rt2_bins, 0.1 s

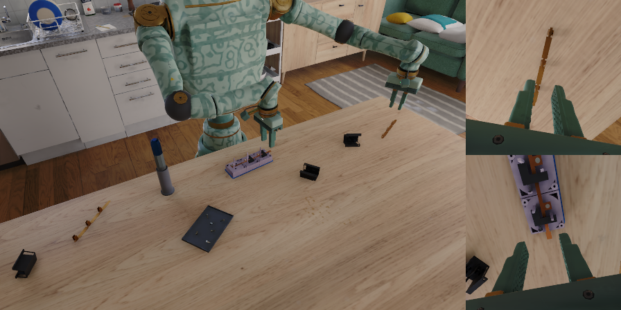R 352 39 847, -1 3 -100, -100 -8 0, 39. L 444 573 883, 0 -1 -100, -92 -40 0, 22. Base. Camera 1122 -447 1517, -71 31 -63, 44 90 -5

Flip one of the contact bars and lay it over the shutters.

0 128 128 128 128 128 128 164 128 128 126 128 128 128 135 128 128 128
